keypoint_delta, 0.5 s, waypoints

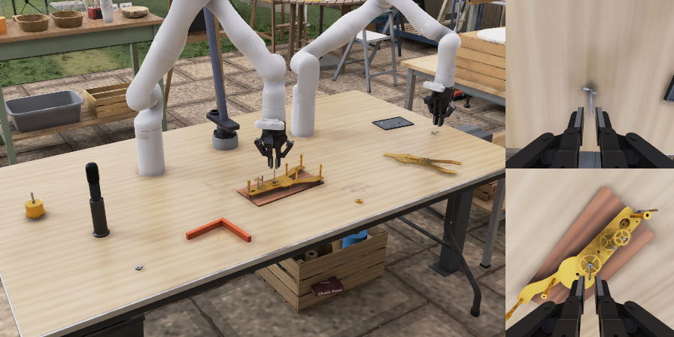R 64 770 1642, 2 100 1, -97 1 25, 12. L 745 817 2124, -1 100 0, -57 0 82, 14. Camera 876, 0 44 90, 100 1 0

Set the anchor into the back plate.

R500469501500500500500500500 L499534502501500501500500501
